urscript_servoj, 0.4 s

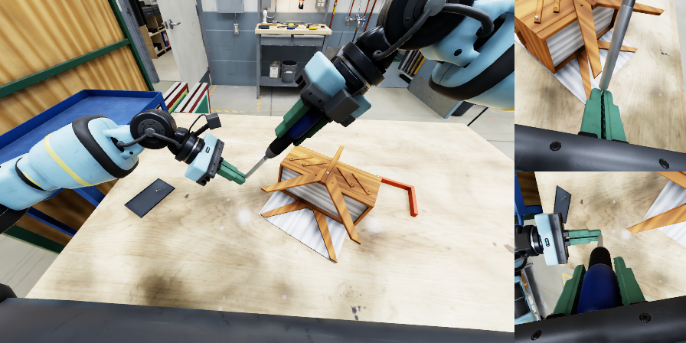R joints 131 37 -81 105 -64 70 59, 469 -43 349, 1 57 -82, 17 -81 -56, 34. L joints 99 46 -70 112 -76 58 -32, 470 63 212, 0 -74 -67, -100 0 0, 2. Torso joints 401. Base. Head 3 48. Camera 195 4 544, 67 4 -74, 5 -100 0
servoj([2.2777, 0.6519, -1.4164, 1.8279, -1.1097, 1.2288, 1.0373]) # right
rq_move(176) # right
servoj([1.7201, 0.8081, -1.2238, 1.9608, -1.3346, 1.0202, -0.5512]) # left
rq_move(251) # left
set_torso([0.401])
set_base([0.000, 0.000, 0.0000])
set_head([0.0546, 0.8349])

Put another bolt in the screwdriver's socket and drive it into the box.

servoj([2.2758, 0.6533, -1.4145, 1.8281, -1.1068, 1.2259, 1.0360]) # right
rq_move(199) # right
rq_move(216) # left
